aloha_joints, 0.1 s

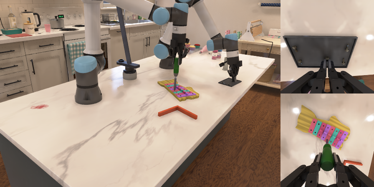R joints 33 3 108 111 90 -53, 392 -41 205, 0 0 -100, 100 -7 0, 29. L joints -12 21 124 158 85 -20, 607 383 30, 24 -3 -97, 14 99 0, 3. Camera 979 -1115 516, -57 72 -39, 78 62 1
[-0.216, 0.359, 2.171, 2.762, 1.489, -0.346, 0.03, 0.579, 0.050, 1.891, 1.935, 1.564, -0.925, 0.34]

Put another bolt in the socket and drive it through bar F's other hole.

[-0.216, 0.359, 2.171, 2.762, 1.489, -0.346, 0.00, 0.580, 0.050, 1.892, 1.937, 1.564, -0.924, 0.00]
